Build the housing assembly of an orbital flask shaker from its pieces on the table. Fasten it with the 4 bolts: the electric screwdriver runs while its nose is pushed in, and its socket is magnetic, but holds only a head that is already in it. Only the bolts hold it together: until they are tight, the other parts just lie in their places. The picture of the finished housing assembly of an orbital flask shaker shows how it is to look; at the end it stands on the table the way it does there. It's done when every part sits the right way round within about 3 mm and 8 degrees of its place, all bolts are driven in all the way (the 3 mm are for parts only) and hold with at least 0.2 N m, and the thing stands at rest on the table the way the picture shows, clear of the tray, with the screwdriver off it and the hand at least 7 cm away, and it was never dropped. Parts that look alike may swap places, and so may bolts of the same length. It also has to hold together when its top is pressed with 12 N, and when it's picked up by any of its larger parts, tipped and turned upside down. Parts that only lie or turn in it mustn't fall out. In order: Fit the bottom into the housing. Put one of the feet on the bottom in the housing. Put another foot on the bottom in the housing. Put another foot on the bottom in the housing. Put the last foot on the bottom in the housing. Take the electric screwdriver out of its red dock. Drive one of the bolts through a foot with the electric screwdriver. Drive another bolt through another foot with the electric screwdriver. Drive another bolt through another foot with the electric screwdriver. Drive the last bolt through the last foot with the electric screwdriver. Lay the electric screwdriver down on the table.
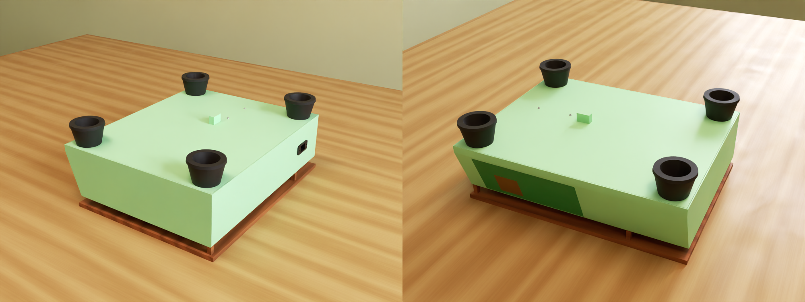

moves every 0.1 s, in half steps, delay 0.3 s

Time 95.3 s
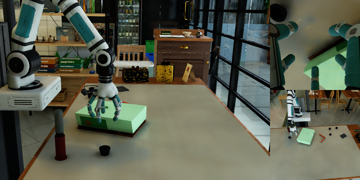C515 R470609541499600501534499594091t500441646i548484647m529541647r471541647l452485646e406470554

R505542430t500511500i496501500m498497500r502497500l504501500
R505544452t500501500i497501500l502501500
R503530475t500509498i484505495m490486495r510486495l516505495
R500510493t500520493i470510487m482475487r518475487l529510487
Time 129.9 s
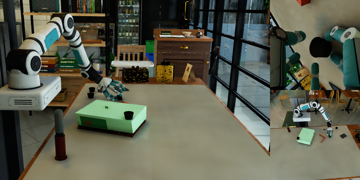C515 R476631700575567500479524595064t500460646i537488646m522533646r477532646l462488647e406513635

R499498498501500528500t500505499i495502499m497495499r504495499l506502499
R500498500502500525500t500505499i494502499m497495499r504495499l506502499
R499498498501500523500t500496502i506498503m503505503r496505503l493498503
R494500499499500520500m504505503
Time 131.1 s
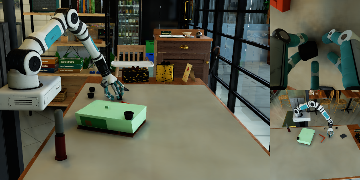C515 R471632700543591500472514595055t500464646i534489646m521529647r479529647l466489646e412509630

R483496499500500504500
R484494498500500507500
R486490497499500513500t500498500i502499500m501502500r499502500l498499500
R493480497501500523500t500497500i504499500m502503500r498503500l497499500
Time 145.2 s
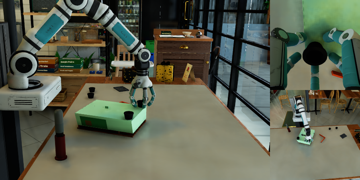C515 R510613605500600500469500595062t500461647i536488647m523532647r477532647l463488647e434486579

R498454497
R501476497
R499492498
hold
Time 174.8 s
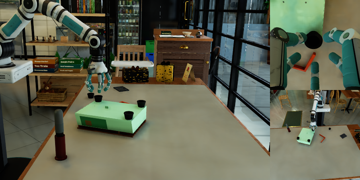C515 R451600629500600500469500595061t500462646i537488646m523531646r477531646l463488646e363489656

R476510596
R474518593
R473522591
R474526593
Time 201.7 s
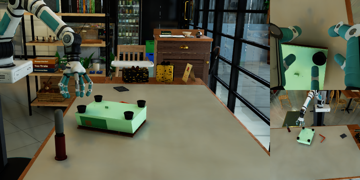C515 R433590565513591460470542586095t500444646i553483646m532545647r467545646l447483646e351485641

R485484462467500490500t500489500i511496500m507509500r493510500l489497500
R486486464469500492500t500489500i511496500m507509500r493509500l489496500
R489488464470498491500t500492500i508497500m505507499r495507500l492497500
R489488464470498491500
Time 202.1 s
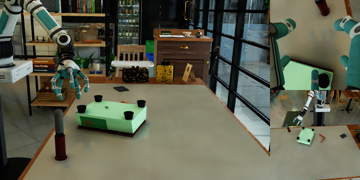C515 R430585553521572434474569568127t500428646i568478647m542558647r458558647l432478647e347482643

R491486463469500492500
R488486460466500491500m500501500
R487484454464498488500
R484482449458498487500
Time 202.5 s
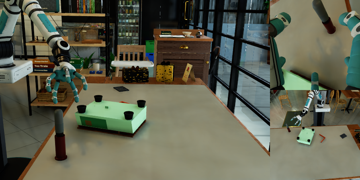C515 R428582546526557422478582552140t500422646i573476647m546563646r454563647l427476647e348483642

R482482438450498485500
R482484431447496484500
R485494440455496486500
R490502459467498490500
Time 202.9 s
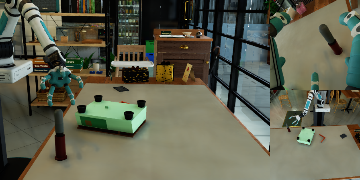C515 R426578533531527409487596524140t500422646i574476647m546563646r454563647l426476647e351488636

R493502481482500495500
R495498496493500497500
hold
hold
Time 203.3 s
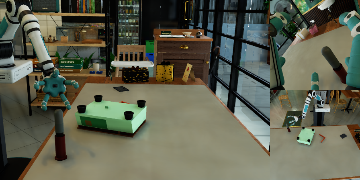C515 R424577524534502406494600500140t500422646i574476647m546563646r454563647l426476647e355497627

hold
hold
R498506501
R498520501e500524500
R498536501e498540501
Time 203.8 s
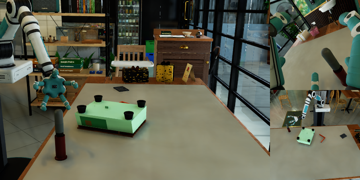C515 R424577524534501406495600499140t500422646i574476647m546563646r454563647l426476647e355497627

R499546503e497552502
R498550501e498558501
R498556501e497564502
R498558501e496566505
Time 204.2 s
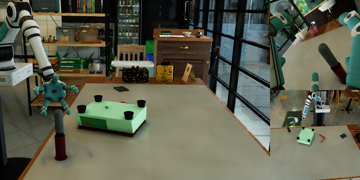C515 R424585524534501406495600499140t500422646i574476647m546563646r454563647l426476647e355505626

R498552501e493562507
R498540501e489556509
R497528502e489544509
R497514502e489528509
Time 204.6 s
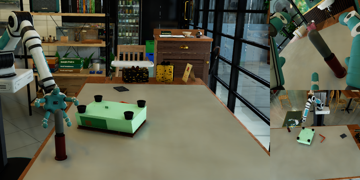C515 R424598524534501406495600499140t500422646i574476647m546563646r454563647l426476647e356517625

hold
hold
hold
hold
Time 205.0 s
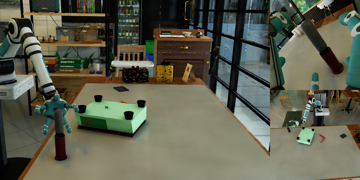C515 R424602524534501406495600499140t500422646i574476647m546563646r454563647l426476647e355523627

hold
hold
hold
hold
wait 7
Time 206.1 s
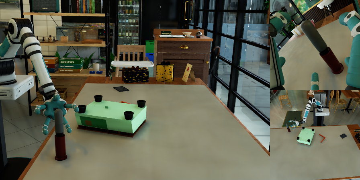C515 R424602524534501406495600499140t500422646i574476647m546563646r454563647l426476647e355522627

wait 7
R504500488
R512504466t500501500m500499500
R513506454t500505500i496501500m498496500r502497500l504501500
R511504455501500502500t500506500i495502500m497495500r503497500l505502500
R510500463m497496500r503497500
R509498466i496502500m497496500r503496500l504502500
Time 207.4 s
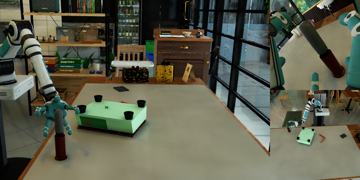C515 R426603517534501406495600499138t500423646i573476647m545562646r454563647l427476647e356526623

R506496477t500501500i497501500l503501500
R502496492t500502500r502497500
R500496500t500500501i496501500m498497500r502497500l504501500
Rt500506501i489503501m494491501r506491501l511503501
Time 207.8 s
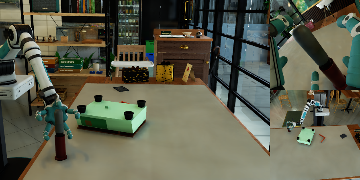C515 R428604510534502406494600500127t500428646i568478647m542557646r458558647l433478647e357530620

Rt500501500i501500500m500501500r499500500l499500500
Ri503499500m502503500r498502500l497499500
hold
hold
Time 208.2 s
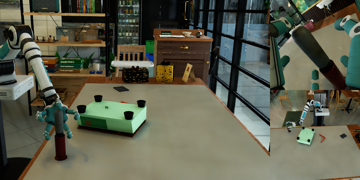C515 R429603509534502406494600500116t500432647i561480647m538552647r461553647l439480647e357530620

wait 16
R498494504499500498500
Rt500503500i499500500m499499500r501500500l501500500
Rt500507500i496501500m497496500r503497500l504501500
hold
Rt500503500i496501500m497496500r502497500l504502500
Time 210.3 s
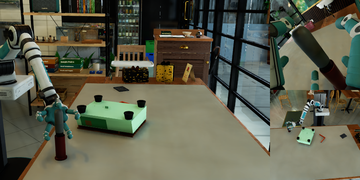C515 R429603510534501406494600499124t500430647i566479647m541556647r459556647l434479647e357530620

Ri496502500m497496500r502496500l504502500
Rt500501500i496502500m497496500r502496500l504502500
Ri496502500m497496500r502497500l505501500
Rt500503500i495501500m497496500r503497500l505501500
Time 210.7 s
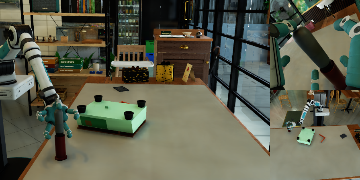C515 R429603510534501406494600499112t500436647i561480647m537551647r462552647l439481647e357530620

Rt500503500i495501500m497496500r503497500l505501500
Rt500499500i495501500m497496500r503496500l505501500
Rt500498500i495502500m497496500r503496500l505502500
Ri495502500m497496500r503496500l505502500
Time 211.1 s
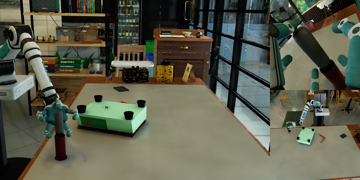C515 R429603510534501406494600499105t500437647i556482647m534547647r465549647l444482647e357530620

Ri495502500m497496500r503496500l505502500
Ri495501500m497496500r503496500l505502500
Ri495501500m497496500r503496500l505502500
Ri495502500m497496500r503496500l505502500
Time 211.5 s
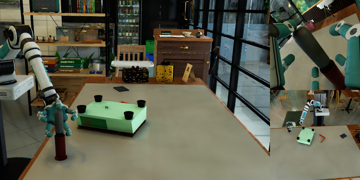C515 R429603510534501406494600499099t500436647i550484647m531542647r468545647l450484647e357530620

Ri495502500m497496500r503496500l505501500
Ri495502500m497496500r503496500l505501500
Ri495502500m497496500r503495500l505501500
Ri495502500m497496500r503495500l505502500
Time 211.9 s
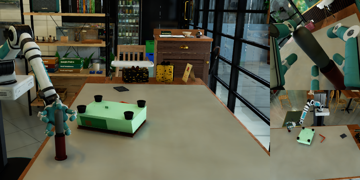C515 R429603510534501406494600499091t500436647i545486647m528538647r471540647l456486647e357530620

Ri495502500m497496500r503495500l505502500
Ri495501500m497496500r504495500l505502500
Ri495501500m497496500r504495500l505502500
Ri495501500m497496500r501499500l505502500
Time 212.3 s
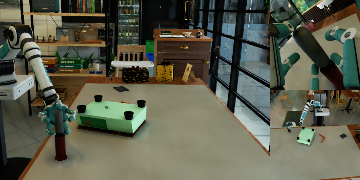C515 R429603510534501406494600499083t500436647i539488647m524533647r475534647l461487647e357530620

Ri495502500m499499500l505502500
Ri495502500l505501500
Ri495502500m500501500l505501500
Ri495502500l505501500
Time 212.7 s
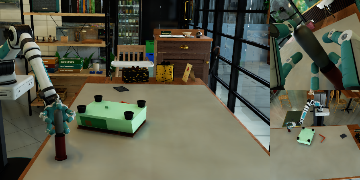C515 R429603510534501406494600499079t500435647i533489647m522530647r476533647l467490647e357530620

Ri495502500l505502500
Ri495502500l505502500
Ri494502500l505502500
Ri494501500l505502500
